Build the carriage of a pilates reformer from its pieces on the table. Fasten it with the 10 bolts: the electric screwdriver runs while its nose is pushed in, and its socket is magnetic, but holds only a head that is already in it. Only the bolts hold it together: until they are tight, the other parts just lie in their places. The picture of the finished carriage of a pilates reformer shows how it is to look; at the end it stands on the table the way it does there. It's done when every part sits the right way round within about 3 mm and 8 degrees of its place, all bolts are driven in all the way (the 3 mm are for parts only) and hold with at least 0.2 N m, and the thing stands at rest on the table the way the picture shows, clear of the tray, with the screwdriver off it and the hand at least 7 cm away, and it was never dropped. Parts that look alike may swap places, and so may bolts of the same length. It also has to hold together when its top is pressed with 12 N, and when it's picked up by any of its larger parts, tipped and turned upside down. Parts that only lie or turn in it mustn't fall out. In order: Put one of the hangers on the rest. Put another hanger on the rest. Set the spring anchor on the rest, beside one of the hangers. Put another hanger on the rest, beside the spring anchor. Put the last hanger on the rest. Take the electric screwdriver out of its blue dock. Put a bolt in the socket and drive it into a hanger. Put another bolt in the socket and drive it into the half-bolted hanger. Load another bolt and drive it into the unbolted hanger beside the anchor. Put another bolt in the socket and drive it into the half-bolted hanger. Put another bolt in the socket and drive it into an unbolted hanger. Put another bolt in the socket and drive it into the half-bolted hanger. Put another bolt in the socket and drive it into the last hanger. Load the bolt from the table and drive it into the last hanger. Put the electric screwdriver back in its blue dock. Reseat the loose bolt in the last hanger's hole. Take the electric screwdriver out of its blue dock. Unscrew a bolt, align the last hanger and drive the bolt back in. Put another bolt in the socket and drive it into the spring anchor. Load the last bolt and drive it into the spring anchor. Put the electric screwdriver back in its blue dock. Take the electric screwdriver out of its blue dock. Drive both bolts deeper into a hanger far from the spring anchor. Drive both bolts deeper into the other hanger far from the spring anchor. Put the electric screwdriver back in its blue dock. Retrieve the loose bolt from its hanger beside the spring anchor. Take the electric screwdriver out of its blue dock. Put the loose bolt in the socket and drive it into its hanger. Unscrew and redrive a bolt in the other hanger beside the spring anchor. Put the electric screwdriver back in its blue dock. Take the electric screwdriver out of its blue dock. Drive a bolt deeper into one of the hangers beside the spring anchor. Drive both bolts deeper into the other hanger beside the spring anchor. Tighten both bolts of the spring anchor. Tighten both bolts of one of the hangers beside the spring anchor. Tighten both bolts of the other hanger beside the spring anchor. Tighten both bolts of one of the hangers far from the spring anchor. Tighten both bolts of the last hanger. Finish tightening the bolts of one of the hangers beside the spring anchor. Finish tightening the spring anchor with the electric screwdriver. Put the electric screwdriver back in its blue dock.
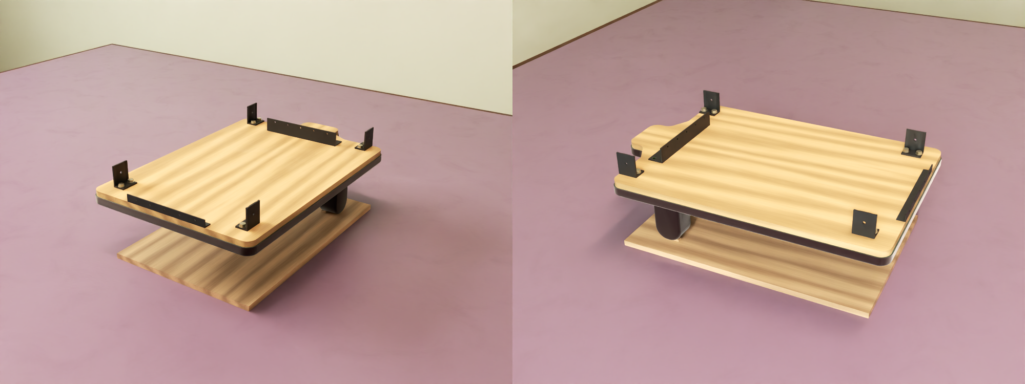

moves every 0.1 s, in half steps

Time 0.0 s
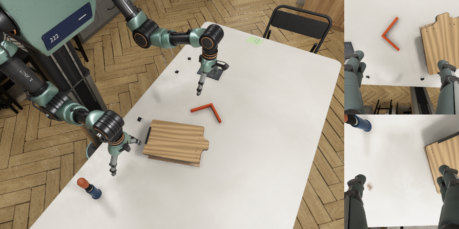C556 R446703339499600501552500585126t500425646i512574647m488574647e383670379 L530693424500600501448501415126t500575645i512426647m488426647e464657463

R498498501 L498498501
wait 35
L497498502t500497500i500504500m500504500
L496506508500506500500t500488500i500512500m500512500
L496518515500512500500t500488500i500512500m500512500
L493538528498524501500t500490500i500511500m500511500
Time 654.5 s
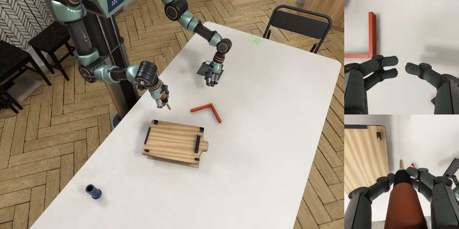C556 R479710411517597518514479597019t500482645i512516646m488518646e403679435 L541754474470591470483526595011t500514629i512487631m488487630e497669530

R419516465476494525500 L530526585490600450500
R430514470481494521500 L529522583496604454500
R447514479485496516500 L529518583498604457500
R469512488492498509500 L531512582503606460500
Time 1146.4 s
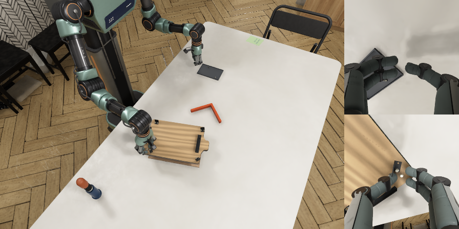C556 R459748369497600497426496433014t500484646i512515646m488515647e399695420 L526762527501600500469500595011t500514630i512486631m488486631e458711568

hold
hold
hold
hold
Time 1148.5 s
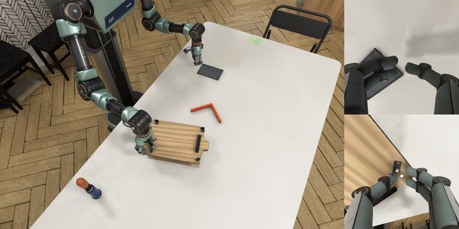C556 R459748369497600497426496433014t500484646i512515646m488515647e399695420 L526762527501600500469500595011t500514630i512486631m488486631e458711568

hold
hold
hold
hold
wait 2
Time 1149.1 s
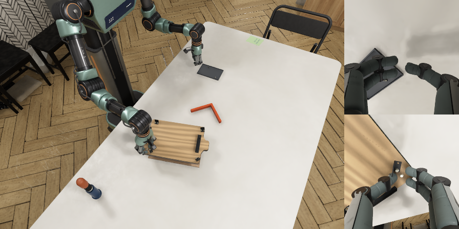C556 R459748369497600497426496433014t500484646i512515646m488515647e399695420 L526762527501600500469500595011t500514630i512486631m488486631e458711568

hold
hold
hold
hold
hold
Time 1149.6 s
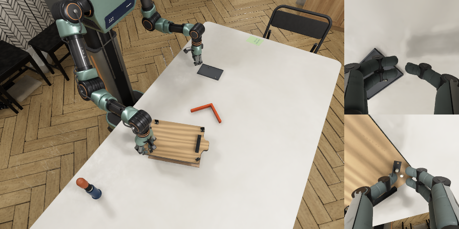C556 R459748369497600497426496433014t500484646i512515646m488515647e399695420 L526762527501600500469500595011t500514630i512486631m488486631e458711568

hold
hold
R500496503
R500492503
R498484501
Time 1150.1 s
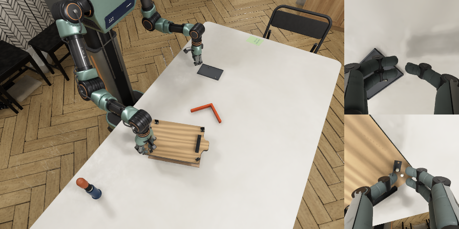C556 R459747369497600497426496433014t500484646i512515646m488515647e399695420 L526762527501600500469500595011t500514630i512486631m488486631e458711568

R498474501
R498460501
R500452500
R500456500
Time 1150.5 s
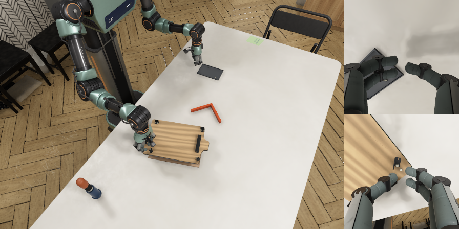C556 R459739369497600497426496433014t500484646i512515646m488515647e398694419 L526762527501600500469500595011t500514630i512486631m488486631e458711568

R501466502
R500482503
hold
hold
R498498501
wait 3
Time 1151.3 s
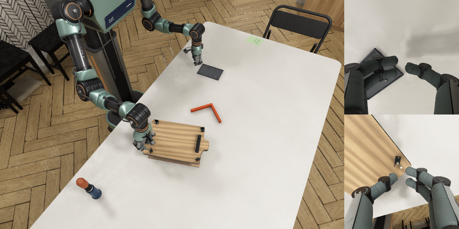C556 R459736369497600497426496433014t500484646i512515646m488515647e398693418 L526762527501600500469500595011t500514630i512486631m488486631e458711568

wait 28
R497496500t500494500i500506500m500506500
R490492493500496500500t500486500i500515500m500514500
R479486481501492502500t500479500i500522500m500522500
R463480467501488502500t500483500
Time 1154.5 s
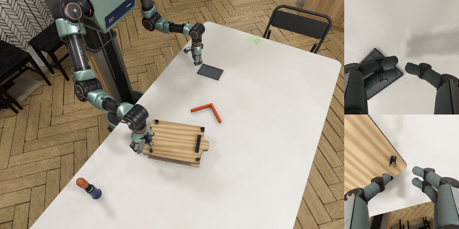C556 R456735366497600498428496431046t500468646i512531647m488530647e397692416 L526762527501600500469500595011t500514630i512486631m488486631e458711568

R451472454502484503500i500511500
R437462442502478503500
R430456440504476502500
R428450439504476502500
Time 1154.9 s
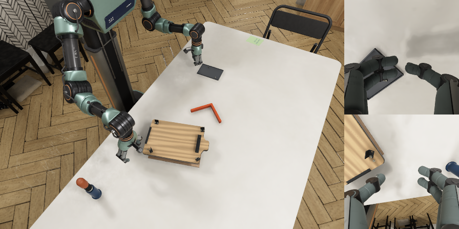C556 R443728354495600499439496420059t500462646i512537647m488537647e390685408 L526762527501600500469500595011t500514630i512486631m488486631e458711568

R426446440504478502500
R424438441504478502500
R424436447504478499500
R426434450503478498500
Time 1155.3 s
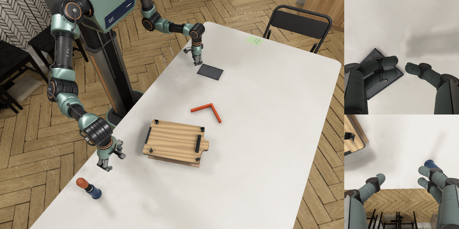C556 R428716342495600502453499412059t500462646i512538647m488537647e380674400 L526762527501600500469500595011t500514630i512486631m488486631e458711568

R428440456503478498500
R428452456502478496500
R426472457499478496500
R425500456499480496500
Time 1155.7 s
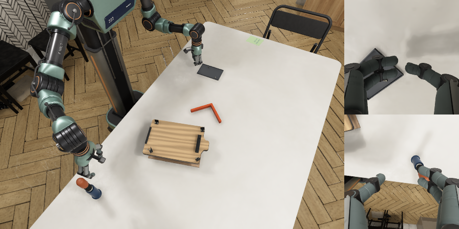C556 R414708333497600502467501406059t500462646i512538647m488537647e371663396 L526762527501600500469500595011t500514630i512486631m488486631e458711568

R424520454499480496500
R429528458496482495500
R439526465495486496500
R458516476496490498500
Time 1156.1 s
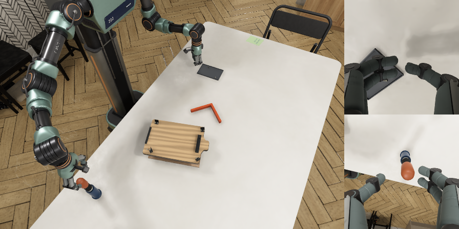C556 R400714324500600501478501402059t500462646i512538647m488537647e366659395 L526762527501600500469500595011t500514630i512486631m488486631e458711568

R473510487
R488502497497498500500
hold
hold
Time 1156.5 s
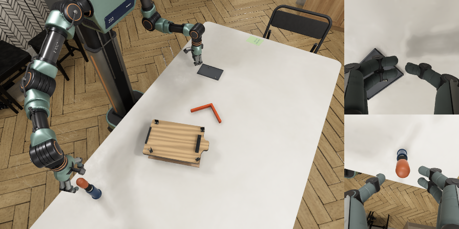C556 R398715323501600499480500402059t500462646i512538647m488537647e365659395 L526762527501600500469500595011t500514630i512486631m488486631e458711568

hold
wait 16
R500502503
R501510502
R501526502
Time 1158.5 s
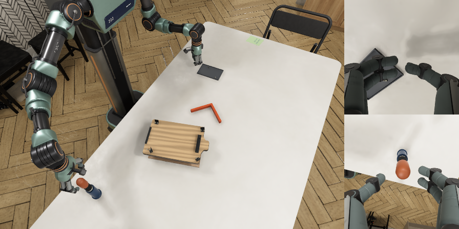C556 R398717323501600500480500402059t500462646i512538647m488537647e366659395 L526762527501600500469500595011t500514630i512486631m488486631e458711568

R500542500
R500560500
R500574503
R498576504
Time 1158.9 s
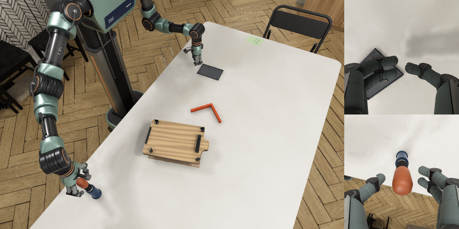C556 R398730322501600500480500402059t500462646i512538647m488537647e370664396 L526762527501600500469500595011t500514630i512486631m488486631e458711568

R498570504
R500554503500500500500
R500542503
R500524500
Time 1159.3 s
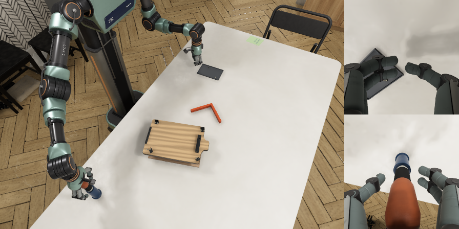C556 R398741322501600501480501402059t500462646i512538647m488537647e376668397 L526762527501600500469500595011t500514630i512486631m488486631e458711568

R500514503
R500504503
hold
hold
hold
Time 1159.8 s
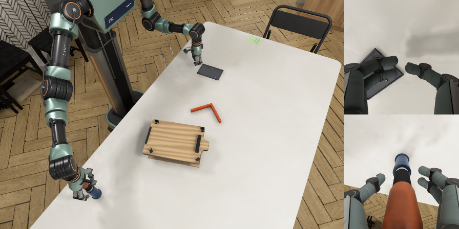C556 R398743322501600500480500402059t500462646i512538647m488537647e377669397 L526762527501600500469500595011t500514630i512486631m488486631e458711568

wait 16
Rt500504500i500497500m500497500
R497498502499500498500t500505500i500495500m500495500
R497500502499500496500t500505500m500495500
R494502502499500496500t500501500i500499500m500499500
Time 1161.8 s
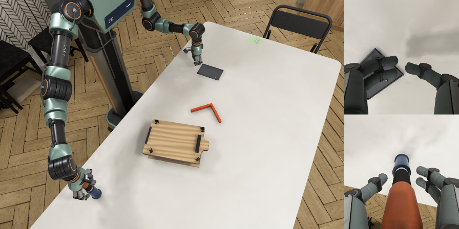C556 R398743322502600500480500402051t500466646i512534647m488533647e377669397 L526762527501600500469500595011t500514630i512486631m488486631e458711568

R495504504499500496500t500506498i500496499m500495499
R498504504t500513497i500491498m500490498
R500504503t500517496i500487498m500487498
Rt500497501i500501501m500501501
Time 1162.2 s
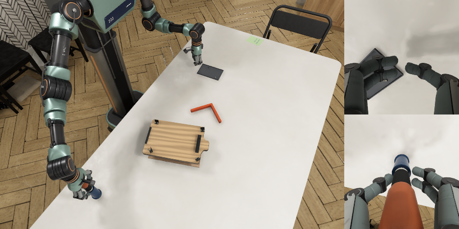C556 R398744322504600500480501402030t500478643i512525645m488524645e376669398 L526762527501600500469500595011t500514630i512486631m488486631e458711568

R500504503
Rt500489502
Rt500495501
Rt500499500i500501500
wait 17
Rt500504500i500495500m500494500
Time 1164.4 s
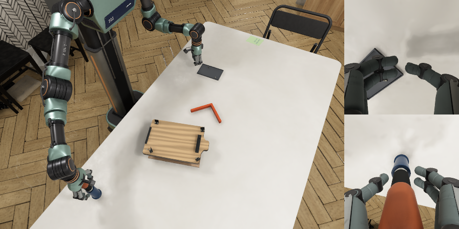C556 R398744322504600499480500402046t500468645i512531647m488530647e377669397 L526762527501600500469500595011t500514630i512486631m488486631e458711568

hold
Rt500504500i500495500
Rt500504500i500495500m500494500
Rt500504500i500495500m500494500
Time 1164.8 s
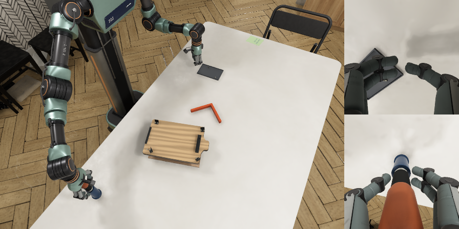C556 R398744322504600499480500402036t500472645i512526647m488524647e377669397 L526762527501600500469500595011t500514630i512486631m488486631e458711568

Rt500504500i500495500m500494500
Rt500504500i500495500m500494500
Rt500504500i500495500m500494500
Rt500499500i500495500m500494500
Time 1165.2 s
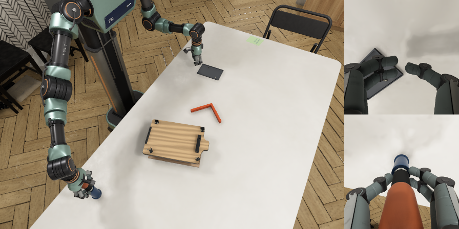C556 R398744322504600499480500402025t500476645i512520647m488517647e377669397 L526762527501600500469500595011t500514630i512486631m488486631e458711568

Rt500499500i500495500m500499499
Ri500495500
Ri500499500m500498499
Rt500511497i500492497m500489497
Rt500524490i500483492m500480492
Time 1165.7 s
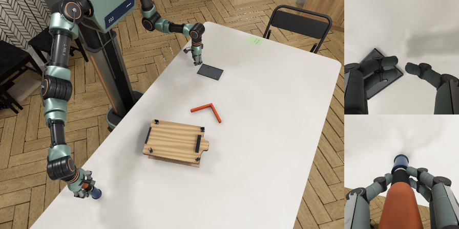C556 R398744322504600499480500402022t500477645i512516647m488515647e377669397 L526762527501600500469500595011t500514630i512486631m488486631e458711568

Rt500534483i500474487m500472487
Rt500532483
hold
hold
hold
hold
hold
Rm500473487
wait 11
R501502504m500473486
R501498504
R501490504
R501478504t500531484
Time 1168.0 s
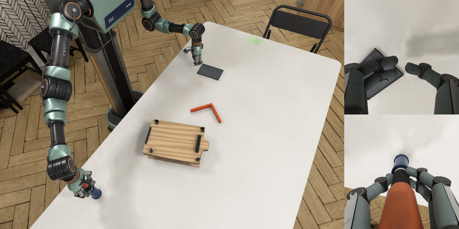C556 R398744322504600500480500402019t500479644i512515646m488514646e377669397 L526762527501600500469500595011t500514630i512486631m488486631e458711568

R501460504
R498440504
R498426504
R498422504
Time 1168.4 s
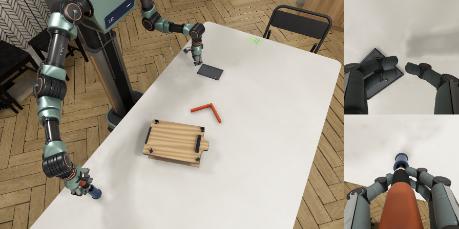C556 R398735322504600499480500402019t500478645i512515646m488514646e371666397 L526762527501600500469500595011t500514630i512486631m488486631e458711569

R501424504502500499500i500476489
R501430504
R501436504
R498448504
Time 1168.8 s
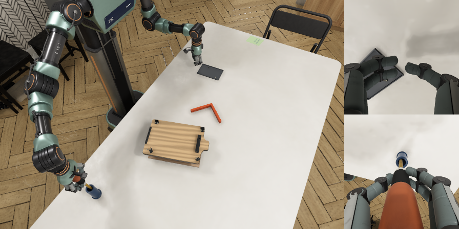C556 R398721322504600500480501402019t500478645i512515646m488514646e366661396 L526762527501600500469500595011t500514630i512486631m488486631e458711568

R498460504
R498474504
R498482504
hold
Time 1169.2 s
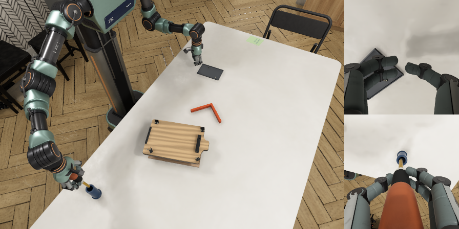C556 R398716322504600500480501402019t500478645i512515646m488514646e365658395 L526762527501600500469500595011t500514630i512486631m488486631e458711568

hold
hold
hold
hold
hold
hold
hold
hold
Rm500472486
hold
hold
hold
hold
hold
hold
hold
hold
hold
hold
Rm500472485
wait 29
R499492506 L500496503
R499480506e500486500 L500484503e500486497
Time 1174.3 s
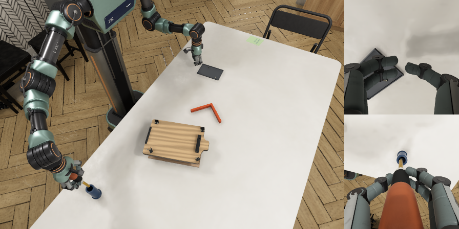C556 R398715322504600500480501402019t500478645i512515646m488514646e365658395 L526762527501600500469500595011t500514630i512486631m488486631e458711568

R498464504e503470500 L500468503e500468497
R498448504m500472484e504454499 L500452503e500450497
R499440506e504446499 L500444503e500442497
R499432506e503438500 L500436503e500434497
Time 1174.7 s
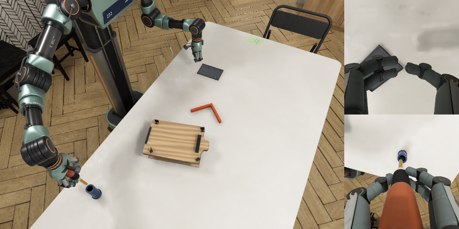C556 R398707322504600500480501402019t500478645i512515646m488514646e364650395 L526753527501600500469500595011t500514630i512486631m488486631e458703568

R500434503e506436501 L500438503e500430497
R500436503e506436501 L500440503e499428498
R498448504e507444502 L500452503e499434498
R498464504e507456502 L500468503e499446498
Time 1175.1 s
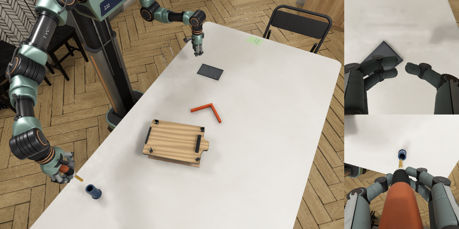C556 R398695322504600500480501402019t500478645i512515646m488514646e364639395 L526741527501600500469500595011t500514630i512486631m488486631e458693568

R498480504 L498484504e499464498
hold
hold
hold
